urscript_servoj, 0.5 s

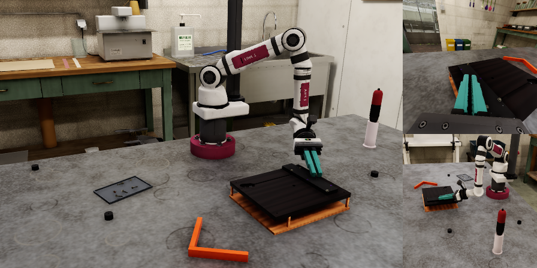R joints -47 58 120 -133 86 -27, 424 134 73, 87 -39 -29, -41 -91 0, 6. Camera 1182 -538 537, -87 36 -34, 38 92 0
servoj([-0.8223, 1.0146, 2.0864, -2.3238, 1.5003, -0.4788])
rq_move(236)

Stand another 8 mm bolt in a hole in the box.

rq_move(188)
